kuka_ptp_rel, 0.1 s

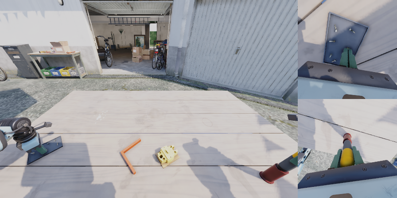R joints 100 93 -71 106 91 -91 -16, 385 -547 178, 0 0 -100, 47 -88 0, 31. L joints 94 67 -83 65 -92 73 -46, 503 589 15, 0 0 -100, -68 -73 0, 2. Torso joints 400. Base. Camera 205 0 563, 83 0 -56, 0 -100 0

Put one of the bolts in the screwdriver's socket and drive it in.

R: PTP_REL {A1 0.36, A2 -0.01, A3 0.64, A4 0.03, A5 0.23, A6 -0.95, A7 0.05}
R: GRIP(0.5)
L: PTP_REL {A1 0.43, A2 0.37, A3 0.18, A4 0.52, A5 -0.08, A6 0.60, A7 0.16}
L: GRIP(0.0)
